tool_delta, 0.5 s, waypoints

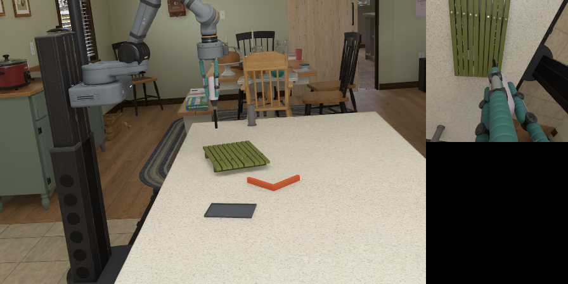R -27 348 1965, -1 100 0, -51 0 -86, 34. Base. Camera 631, -2 27 96, 100 8 0

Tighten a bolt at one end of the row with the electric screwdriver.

R500500499500500500466 B500481500
